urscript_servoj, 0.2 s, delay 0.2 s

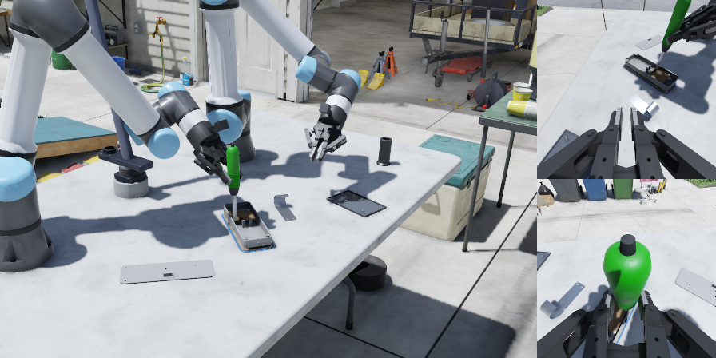R joints 58 18 127 172 137 55, 368 2 151, 79 -12 -60, -15 -99 0, 31. L joints -27 -3 134 106 39 59, 473 269 151, 11 -82 -57, -99 -14 1, 12. Camera 1243 -1134 758, -51 76 -40, 83 56 2
servoj([1.0209, 0.3094, 2.2129, 2.9954, 2.3945, 0.9572]) # right
rq_move(161) # right
servoj([-0.4714, -0.0491, 2.3380, 1.8434, 0.6776, 1.0225]) # left
rq_move(219) # left

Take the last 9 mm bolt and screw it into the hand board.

servoj([1.0133, 0.3031, 2.2177, 2.9932, 2.3829, 0.9525]) # right
rq_move(190) # right
servoj([-0.4711, -0.0495, 2.3382, 1.8444, 0.6780, 1.0238]) # left
